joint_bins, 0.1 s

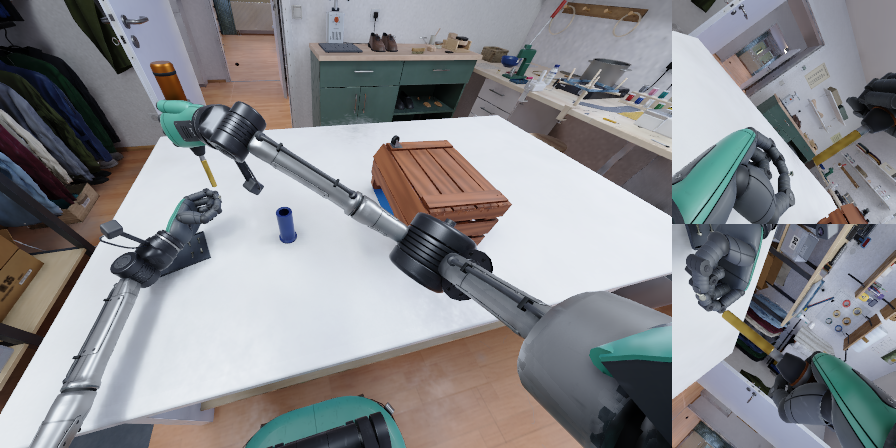R joints 68 4 -53 84 16 -42 -62, 683 136 1033, 99 0 -13, -2 99 -15, 0, tips 35 63 103, 20 37 68, 6 36 68, -9 32 64, -22 31 62. L joints 24 20 -9 80 120 -35 -4, 626 135 869, 22 -97 12, -97 -22 -3, 0, tips 18 -39 106, 20 -51 108, 6 -44 65, -10 -42 58, -21 -41 52. Torso joints 198. Base. Head -14 37. Camera 163 -20 1243, 65 -19 -74, -23 -97 4

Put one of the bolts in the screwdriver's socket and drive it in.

128 128 128 128 128 128 128 0 128 128 128 128 128 128 128 128 128 128 128 128 128 128 128 126 129 128 133 128 133 133 0 128 128 128 128 128 128 128 128 128 128 128 128 128 128 128 128 128 128 128 128 128
